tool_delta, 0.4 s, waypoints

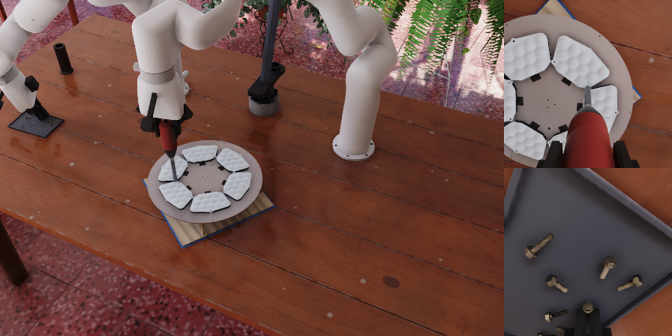R -685 984 1254, 33 94 6, -19 0 98, 2. L -207 761 911, 0 100 0, -98 0 21, 36. Camera 1015, 0 70 71, 100 0 0

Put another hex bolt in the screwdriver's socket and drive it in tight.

R500501502500500500498 L501501500500500500464
